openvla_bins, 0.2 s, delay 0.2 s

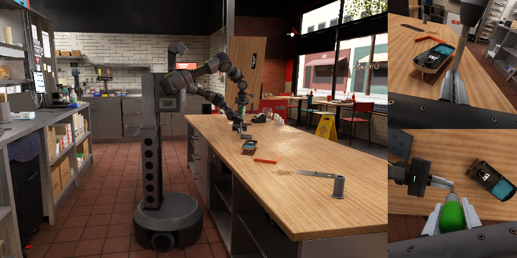R 351 -113 1970, 0 98 19, 45 17 -87, 35. L 351 27 2009, -8 41 -91, -100 -1 8, 2. Base. Camera 1272, 0 -98 -19

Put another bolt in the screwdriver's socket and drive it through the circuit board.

128 128 128 128 128 128 0 128 128 128 128 128 128 39 128 128 128
